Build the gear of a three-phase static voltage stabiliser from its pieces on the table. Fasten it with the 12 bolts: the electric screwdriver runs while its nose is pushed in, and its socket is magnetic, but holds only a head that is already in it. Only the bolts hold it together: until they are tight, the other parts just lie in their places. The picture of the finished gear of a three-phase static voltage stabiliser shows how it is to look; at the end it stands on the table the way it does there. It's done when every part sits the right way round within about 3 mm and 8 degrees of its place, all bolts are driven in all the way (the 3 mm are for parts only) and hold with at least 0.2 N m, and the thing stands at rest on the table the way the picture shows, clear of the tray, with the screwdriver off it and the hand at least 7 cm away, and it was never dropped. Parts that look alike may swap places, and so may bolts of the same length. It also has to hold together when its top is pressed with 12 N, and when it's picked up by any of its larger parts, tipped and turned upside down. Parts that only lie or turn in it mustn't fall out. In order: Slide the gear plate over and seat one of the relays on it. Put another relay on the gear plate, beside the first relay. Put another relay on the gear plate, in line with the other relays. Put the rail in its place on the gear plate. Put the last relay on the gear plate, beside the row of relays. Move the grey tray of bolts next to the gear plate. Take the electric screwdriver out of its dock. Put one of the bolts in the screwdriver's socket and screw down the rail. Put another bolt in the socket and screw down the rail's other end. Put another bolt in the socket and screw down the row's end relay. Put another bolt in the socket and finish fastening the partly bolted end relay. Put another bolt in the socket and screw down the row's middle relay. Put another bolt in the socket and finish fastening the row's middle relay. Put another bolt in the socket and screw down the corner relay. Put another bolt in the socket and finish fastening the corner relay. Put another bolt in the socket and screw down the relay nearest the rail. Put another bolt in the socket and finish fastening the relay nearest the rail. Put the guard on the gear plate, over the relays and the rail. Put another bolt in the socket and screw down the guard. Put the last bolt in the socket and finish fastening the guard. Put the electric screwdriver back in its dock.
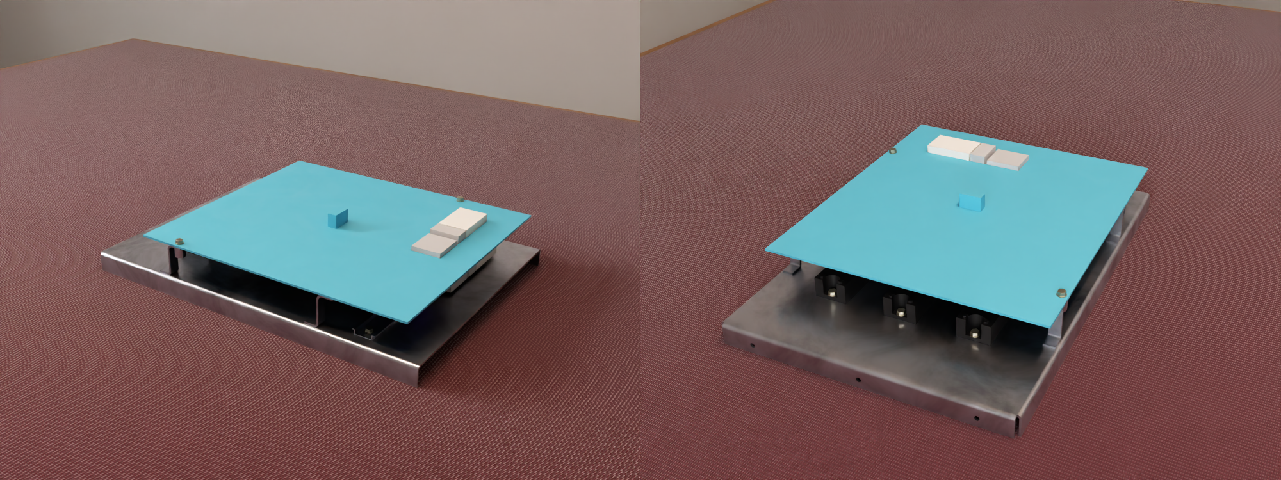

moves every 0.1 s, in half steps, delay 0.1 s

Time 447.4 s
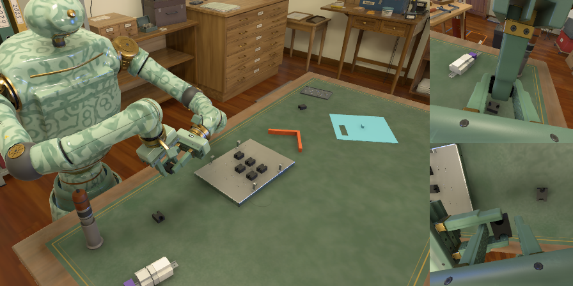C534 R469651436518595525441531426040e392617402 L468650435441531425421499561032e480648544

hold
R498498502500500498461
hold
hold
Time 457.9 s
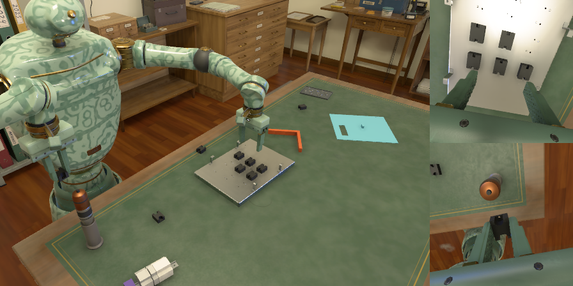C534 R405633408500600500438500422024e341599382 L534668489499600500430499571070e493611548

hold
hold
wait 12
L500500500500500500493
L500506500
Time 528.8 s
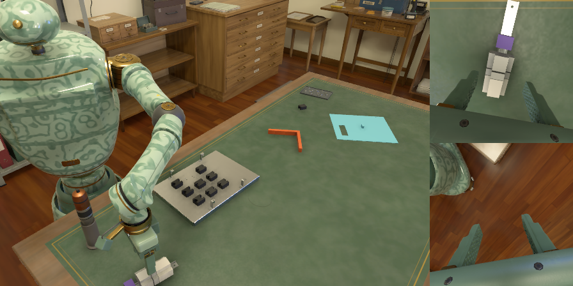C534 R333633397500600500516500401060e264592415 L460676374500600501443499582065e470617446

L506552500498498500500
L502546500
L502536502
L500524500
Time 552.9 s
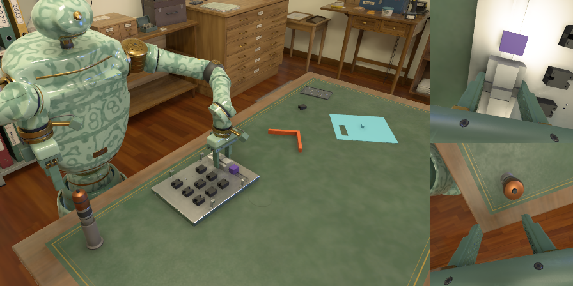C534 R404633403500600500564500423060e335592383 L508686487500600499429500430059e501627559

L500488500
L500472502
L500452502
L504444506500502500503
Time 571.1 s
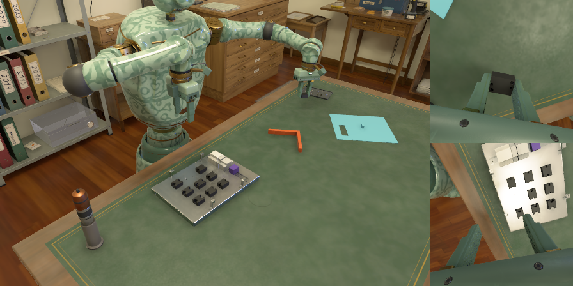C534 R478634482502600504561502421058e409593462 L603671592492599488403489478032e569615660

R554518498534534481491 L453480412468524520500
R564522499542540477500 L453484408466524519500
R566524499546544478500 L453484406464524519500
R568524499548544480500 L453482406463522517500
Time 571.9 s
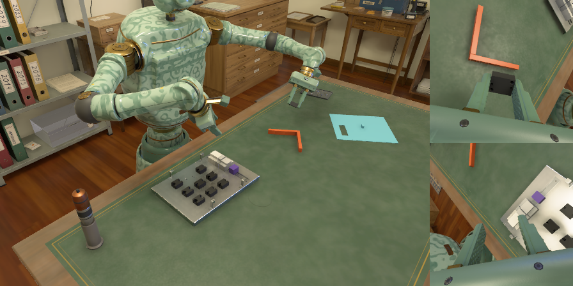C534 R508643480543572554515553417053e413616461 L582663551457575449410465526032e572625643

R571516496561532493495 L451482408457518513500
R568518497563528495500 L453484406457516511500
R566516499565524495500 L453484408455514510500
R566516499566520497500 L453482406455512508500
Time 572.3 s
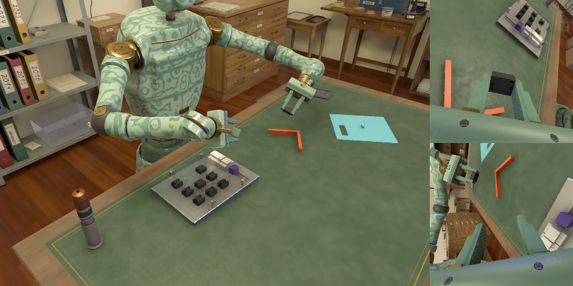C534 R523647480558540571503586449048e423630464 L571659531443551435418470548032e570635631

R565514495566516499500 L456482402453510508500
R564512497560514499500 L458480402453508508500
R564512505552512500500 L459478406453506506500
R556506523536508501500 L457480410455504506500
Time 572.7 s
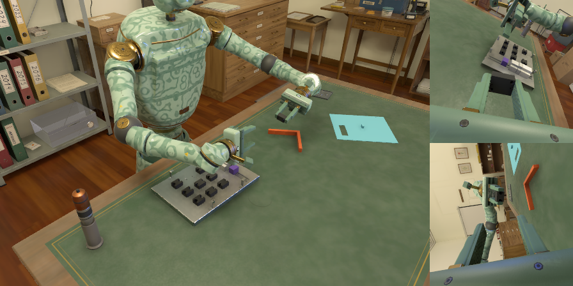C534 R537650479566506575500600492048e437640472 L561654510436523427424485563032e564644615

R549504540516504499500 L457482414455504506500
R535500539504502498500 L465486435465504505500
R524498528 L477492458478502502500
R511498515 L488494479488500501500
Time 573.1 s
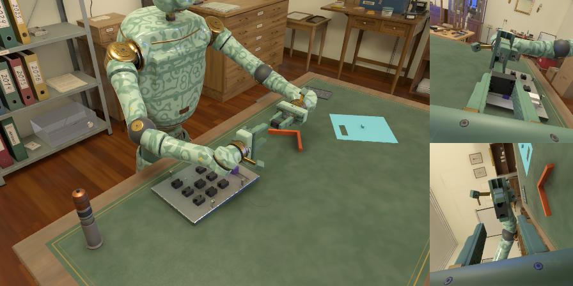C534 R546651486567500574500600500048e443643476 L554651495433501426426499567032e557648600

L495498494
R500500502
hold
hold
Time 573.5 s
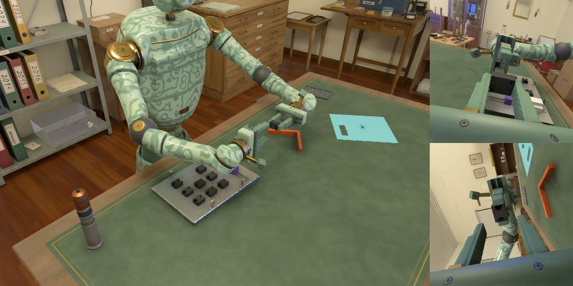C534 R546651487567500574500600500048e444643476 L553651494433500426426499567032e556648599

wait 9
R500498502500500500497
R504496504
R507496511500500500495
R516496519
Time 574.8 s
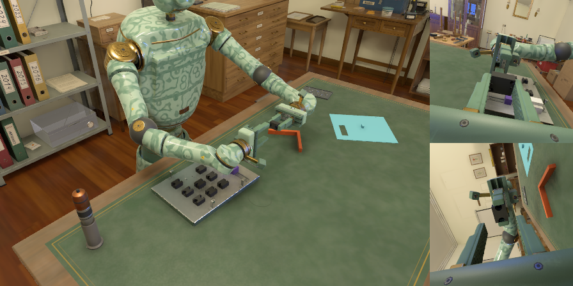C534 R547651487567500574500600500039e444643476 L553651494433500426426499567032e556648599

R522494526
R522494526
R520496526
R518498524
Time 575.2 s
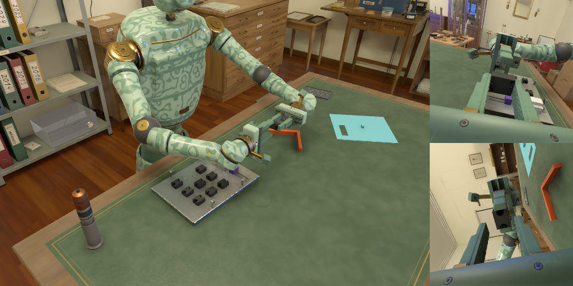C534 R552650493567500574500600500040e448644478 L553651494433500426426499567032e556648599

R515500519
R511500515
R507498509
hold
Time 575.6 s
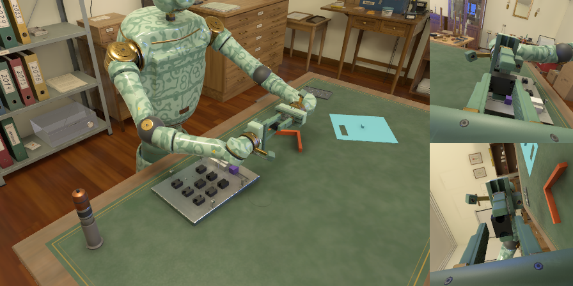C534 R555650496567500574500600500040e450644479 L553651494433500426426499567032e556648599

hold
R498498502500500500461
hold
hold
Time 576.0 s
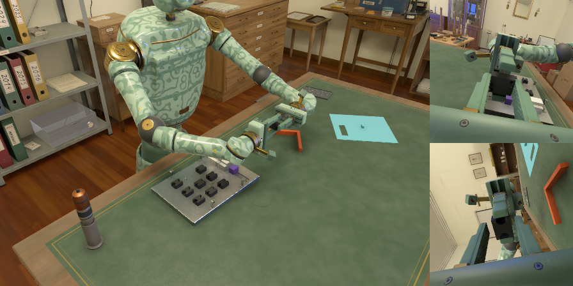C534 R555650497567501574500600500024e450644479 L553650494433499426426499567032e556648599

hold
hold
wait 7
L500502500500500500515
L500502502500500500514
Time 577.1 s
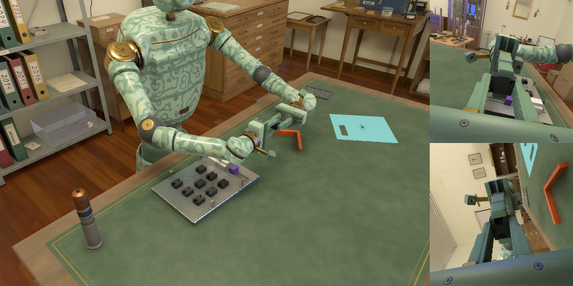C534 R555650497567501574499600499024e450644479 L553650494433499426426500567034e556648599

hold
hold
hold
R500500500 L504498506
L511498515
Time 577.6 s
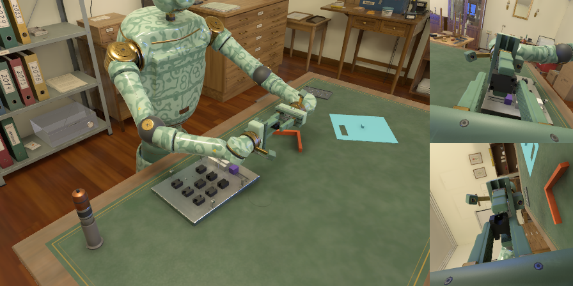C534 R555650497567500574500600500024e450644479 L553651494433499426426499567046e556648599

L522498528
L533496541500500498504
L536496549502500498500
L534498555504500496504
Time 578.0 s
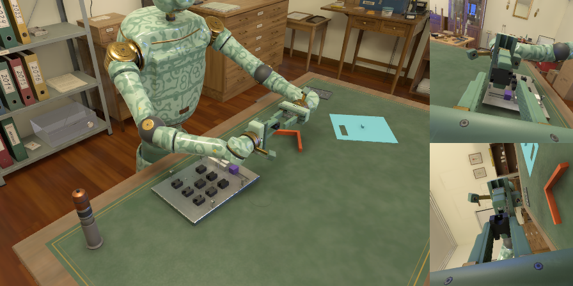C534 R555650497567500574500600500024e450644479 L559650501433500426426500567050e559648605

L523494564513500487500
L510488573526502476506
R488496501496500504500 L497484584537502467500
R474494498489500509500 L489482589545500460500
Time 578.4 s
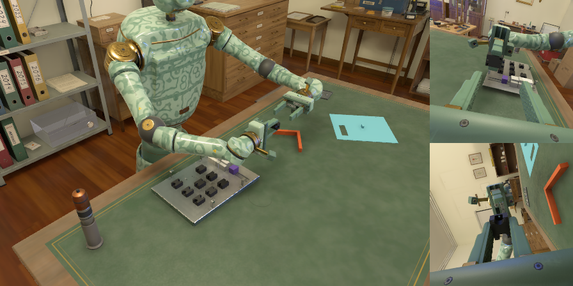C534 R555650497567501574499600499024e449644479 L564649516434520427426500567057e567642622

R452490492480500518500 L484478593550500456500
R431484490470500528500 L486474597552502454500
R417484489461500533500 L486472599554502454500
R409484487459498537500 L486470603554500454505
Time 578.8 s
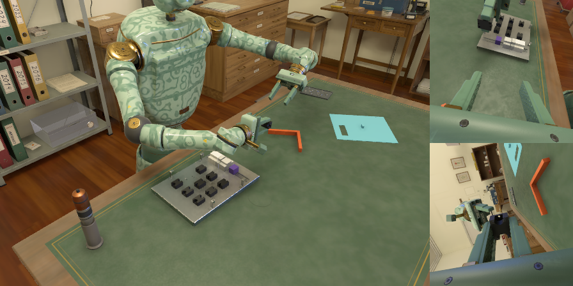C534 R543647495566525571483597482024e434634468 L561644537449564443426500567057e573623638

R405482484459498539500 L490470605554500454500
R401482482459498539500 L492468604554502454500
R397480480459498539500 L494466602552502456500
R395478478459498537500 L496466598550500458500
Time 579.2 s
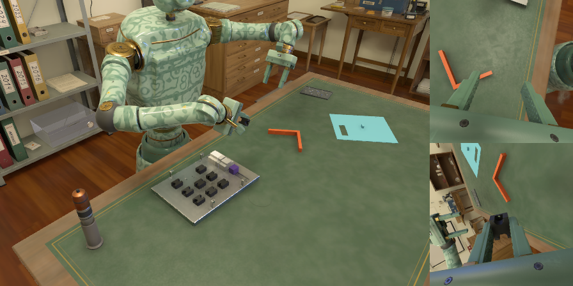C534 R522644492553562557458578454024e420616461 L559638560477594475426500567062e574606643

R397478478459498539500 L498472576539500467500
R399480478459500539500 L498480550528500478500
R404480476457500539500 L500490526515502489503
R406478476457500539500 L499496508506502495500
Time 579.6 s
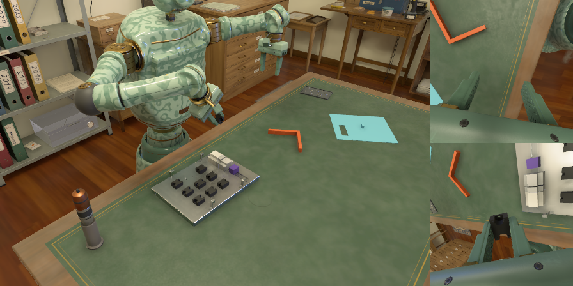C534 R500640487532589534440546435024e411601461 L559633574499600498426500567062e574597644

R410474477461500539500 L500498502502500498495
R414472475463498537500
R431478480470498530500
R453484490480500518500
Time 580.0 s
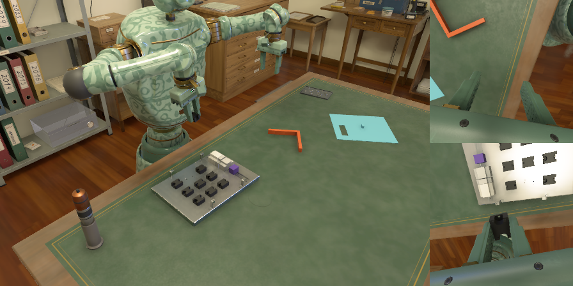C534 R481634482507600506433509426024e407591462 L559633575500600500426500567060e574596643

R474490496491500511500
hold
hold
hold
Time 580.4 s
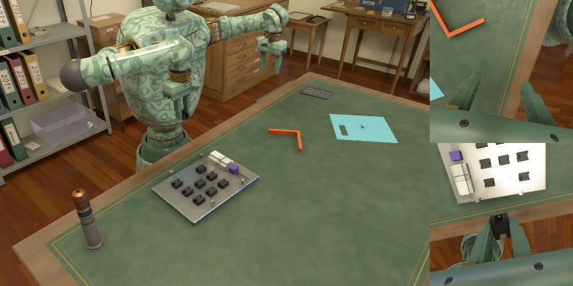C534 R476633481500600500433500426024e407589463 L559633574500600500426500567060e574596643

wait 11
R498500502498498500500
R498508500498490500500
R500518496500480500500
R503534490500464500500e496506500
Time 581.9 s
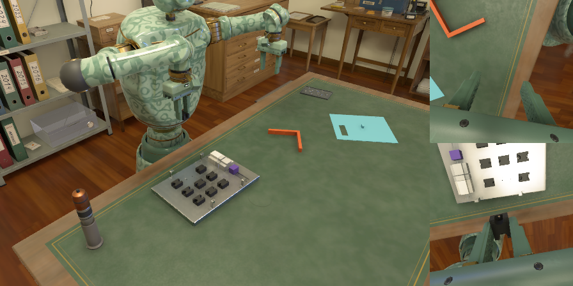C534 R476634481500600500437499422024e407590463 L559633575500600500426500567060e574596643

R503546486500448498500 Le500500500
R503554486500440498500e494516498
R503560482500438500500
R504556480498436500500
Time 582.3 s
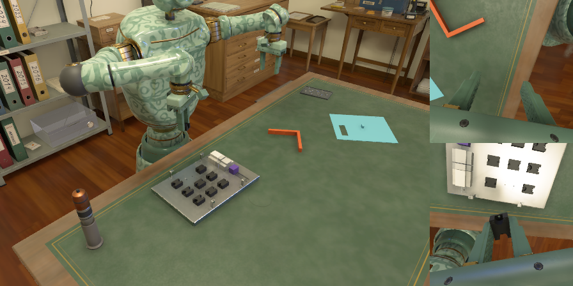C534 R477645477500600500473500404024e406593462 L559633574500600500426500567060e573596643

R500558480498436498500
R502554480500436498500
R503554482500436500500
R505552484498436500500
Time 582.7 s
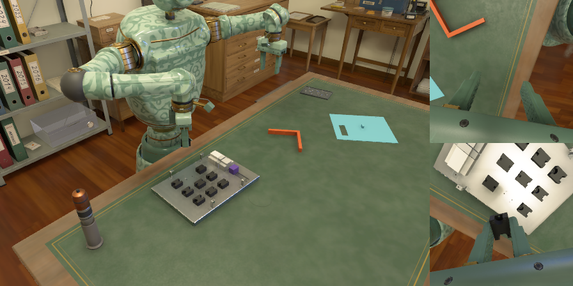C534 R478658473500600500522500402024e407597462 L559633574500600500426500567060e573596643

R505554484500438498500
R503556482500442498500
R501556484500452498500
R501556492500470500500
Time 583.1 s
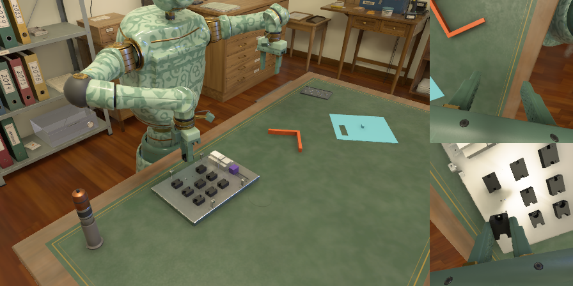C534 R479671469501600500563499422024e408602461 L559633574500600500426500567060e573596643

R500550500498488500500
R500536500
R498520500
R498508502
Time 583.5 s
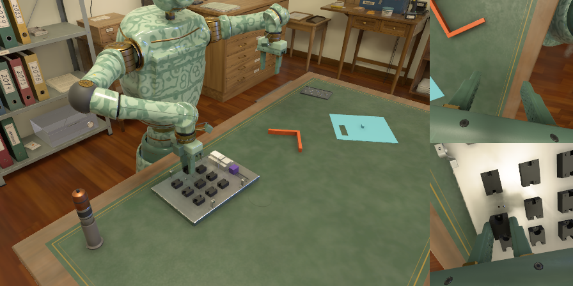C534 R479681468501600499570499429024e409605461 L559633574500600500426500567060e573596643

hold
R500498502500498500500
R500498500
R500498500
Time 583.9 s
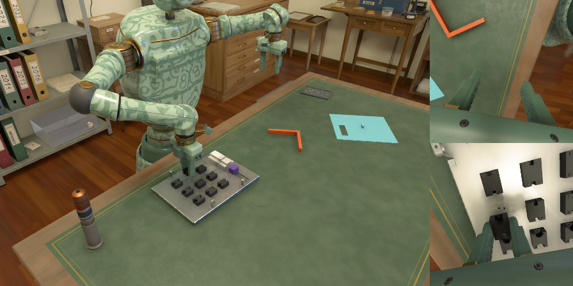C534 R479681469501600499570499429024e409605461 L559633574500600500426500567060e573596643

hold
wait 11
R500502502
R502506504
R502512504500502502500
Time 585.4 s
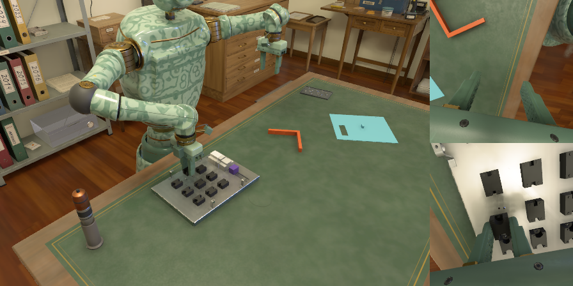C534 R479682469501600499570499429024e410606461 L559633574500600500426500567060e573596643

R502516502
R500518502
R500518500500500500500
R498514500
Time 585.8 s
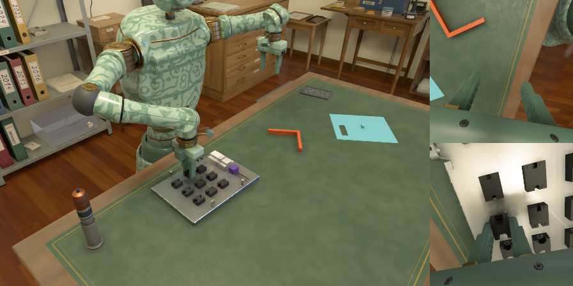C534 R479685469500600499570500428024e412607461 L559633574500600500426500567060e573596643

R498508502
R500504502
R500502502
hold
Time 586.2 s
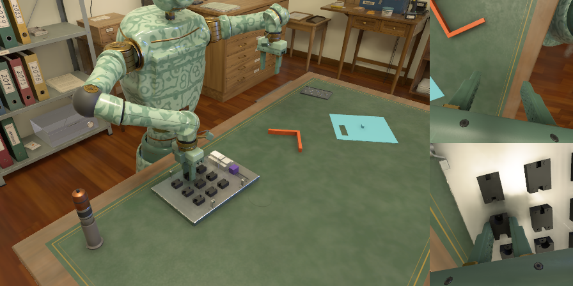C534 R479687469500600499570500428024e412608461 L559633574500600500426500567060e573596643

hold
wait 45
R500500502502500500515 L502500504500498500505
R500500502502500500512 L511504511500494500500
R500496502 L524510522500484500514
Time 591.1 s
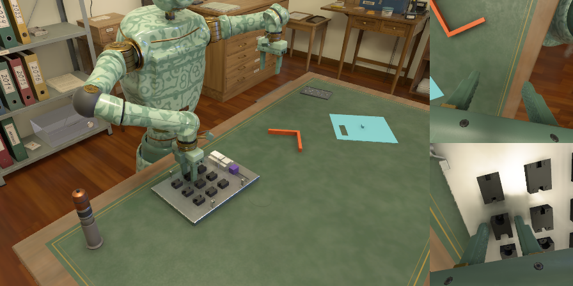C534 R479688469500600500570500428036e412608461 L560633575500600500424500566065e573596645

R500484502 L539518539500472500500
R500468500 L550524552500464500514
R498446500 L559528559500460500500
R496428504500500500516 L563530559500458500511
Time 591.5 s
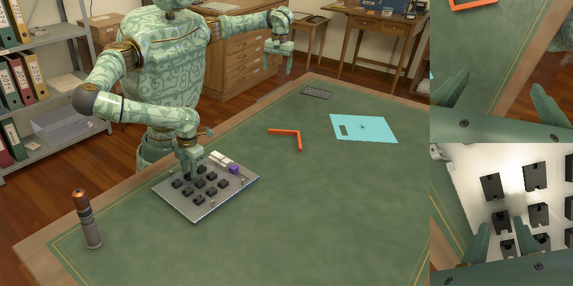C534 R479680469500600500570500428036e410605461 L571639586499600500410500544092e570600656

R495416514 L564532557500456500500
R494412522500500502522 L562534555500456498506
R494408526 L561534559502458498500
R492406525500500500500 L563534563502458500500
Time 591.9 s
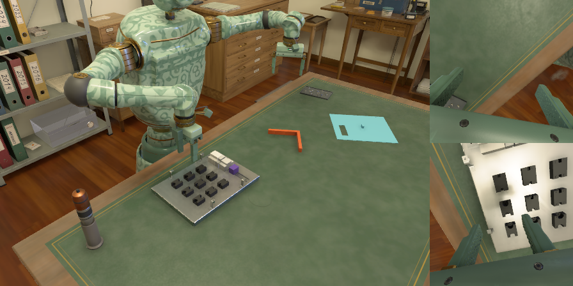C534 R478661473500600500570500429060e407597462 L586646598499600500401499512109e565603667

R492406527 L567532564500456498500
R494408528 L567530562500456498500
R496410526 L568528558500458498500
R496422522 L568530554500458498500
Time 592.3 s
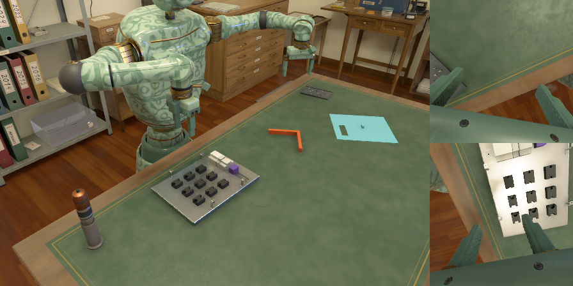C534 R477641479501600499570499429060e406589463 L601653612499600500402499478109e562605672

R495446514 L566532555500456498500
R496470506502500500500 L563532559500456498500
R498488502 L563530559500458498500
L566528557500458500500
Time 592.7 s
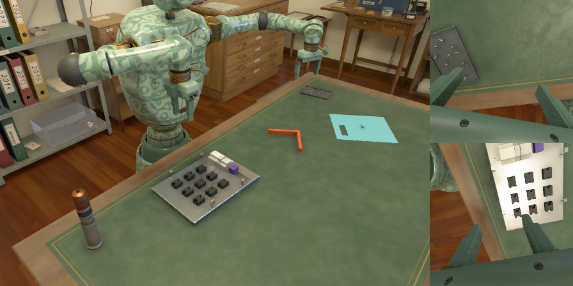C534 R476633481501600500570500429060e406585464 L616661625499600500415499447109e562606673

L566528557500456500500
L564530557500458498500
L564528557500460498500
L556522549500466498500
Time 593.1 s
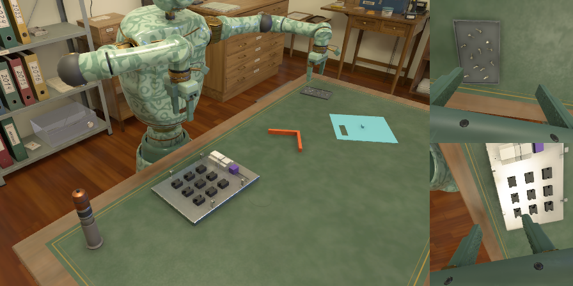C534 R476633481500600500570500429060e406585464 L630667638499600499437499423109e565609668

L537516533502476498500
L521510516502486498500
L510502505
hold
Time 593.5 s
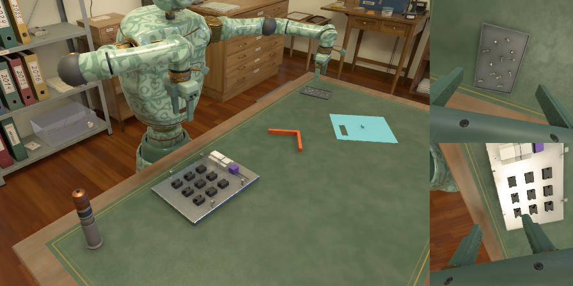C534 R476633481500600500570500429060e406585464 L636670643499600500447499415109e567610663

L500498500500500498500
hold
hold
L498500498
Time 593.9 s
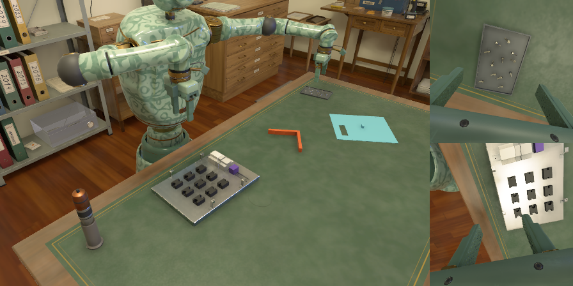C534 R476633481500600500570500429060e406585464 L636670643500600500447500415109e567610664

hold
hold
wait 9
L498504502
L496514502
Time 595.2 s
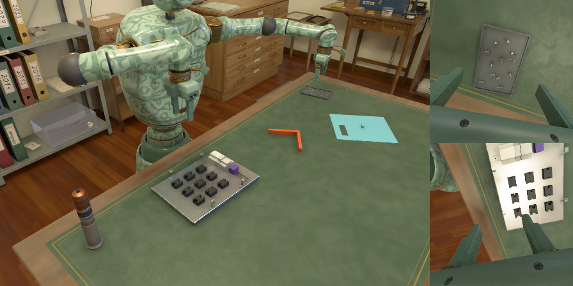C534 R476633481500600500570500429060e406585464 L636671642500600500447500415109e567610664

L496528502
L498538504
L500544504
L500546502
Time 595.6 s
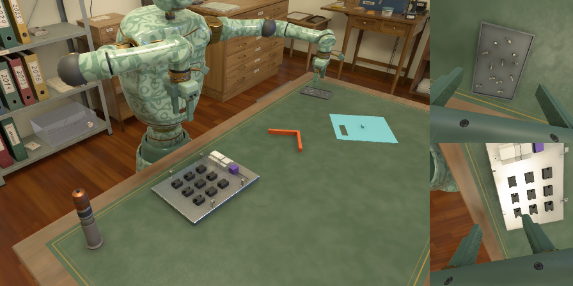C534 R476633481500600500570500429060e406585464 L636679643500600500447500415109e567613663

L500546500
L500542500
L500534500
L500524504
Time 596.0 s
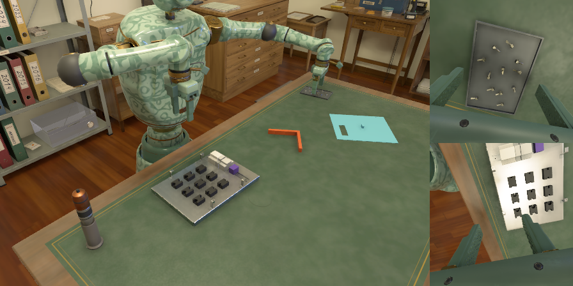C534 R476633481500600500570500429060e406585464 L636688643500600500447500415109e567617661

L498518504
L498514502
L496510500
L496506500
